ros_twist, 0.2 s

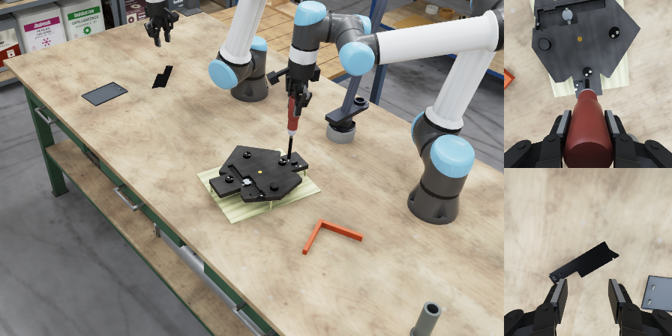R 271 -693 185, -3 10 -99, 98 22 -1, 45. L 302 34 268, 4 -3 -100, -38 -93 2, 36. Camera 1241 849 1063, -53 -55 -64, -74 67 4

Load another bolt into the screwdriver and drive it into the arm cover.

right_twist: {linear: {x: -0.036, y: -0.085, z: 0.020}, angular: {x: -0.27, y: -0.12, z: -0.05}}
right_gripper: {position: 0.050}
left_twist: {linear: {x: 0.000, y: 0.000, z: 0.000}, angular: {x: 0.00, y: 0.00, z: 0.00}}
left_gripper: {position: 0.027}
